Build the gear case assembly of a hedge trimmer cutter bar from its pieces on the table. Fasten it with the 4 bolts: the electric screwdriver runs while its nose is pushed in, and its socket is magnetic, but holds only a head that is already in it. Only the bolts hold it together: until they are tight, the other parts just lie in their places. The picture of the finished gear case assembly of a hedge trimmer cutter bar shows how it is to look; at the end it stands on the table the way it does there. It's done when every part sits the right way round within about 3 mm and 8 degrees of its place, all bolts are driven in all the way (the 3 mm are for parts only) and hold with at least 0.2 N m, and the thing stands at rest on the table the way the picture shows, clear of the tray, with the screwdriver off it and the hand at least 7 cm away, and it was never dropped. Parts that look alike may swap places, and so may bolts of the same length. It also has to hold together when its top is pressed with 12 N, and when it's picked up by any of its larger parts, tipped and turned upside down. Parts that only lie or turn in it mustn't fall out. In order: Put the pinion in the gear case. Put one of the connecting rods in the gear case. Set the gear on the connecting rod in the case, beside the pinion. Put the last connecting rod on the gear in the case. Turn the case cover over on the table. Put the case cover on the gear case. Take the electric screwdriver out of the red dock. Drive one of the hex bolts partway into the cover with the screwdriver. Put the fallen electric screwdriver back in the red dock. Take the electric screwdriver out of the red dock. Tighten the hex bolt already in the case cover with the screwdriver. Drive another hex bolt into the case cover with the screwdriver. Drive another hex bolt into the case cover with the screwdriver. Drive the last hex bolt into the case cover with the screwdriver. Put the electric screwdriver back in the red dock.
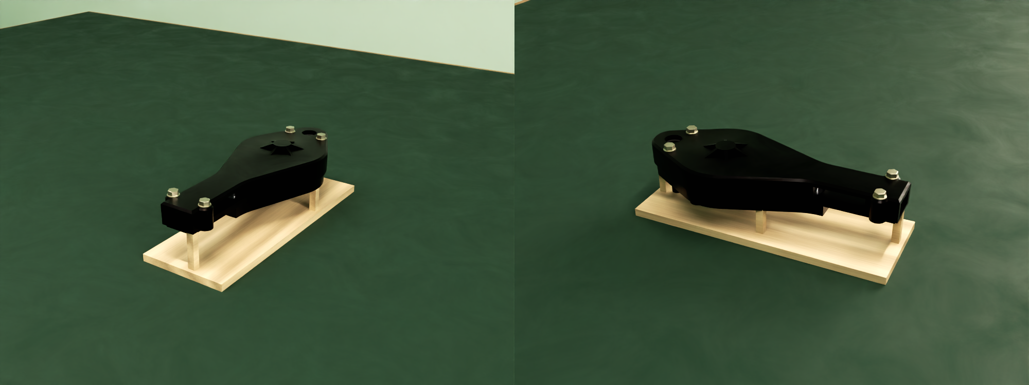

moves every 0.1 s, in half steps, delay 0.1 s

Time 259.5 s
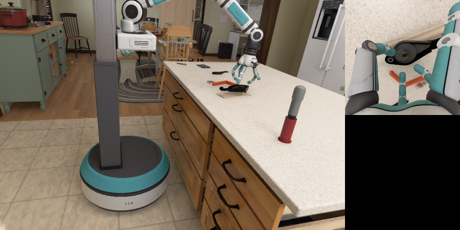C524 R606586571493600500433495574060t500462639i613464629m522531640r478530639l387463629e527465579

hold
hold
hold
hold
hold
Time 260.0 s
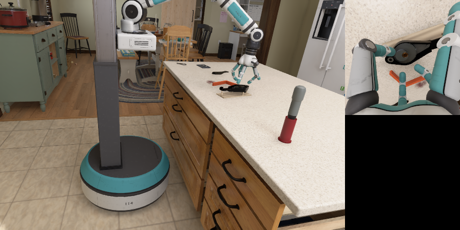C524 R606586571493600500433495574060t500462639i613464629m523531640r478531640l387463629e527465579

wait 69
Rt500495503m503504503r497504503
Rt500480508m510515507r488516508
Rt500462509m519526509r478530509
Rt500458505m524533505r474536504
Rm522529500r480527499
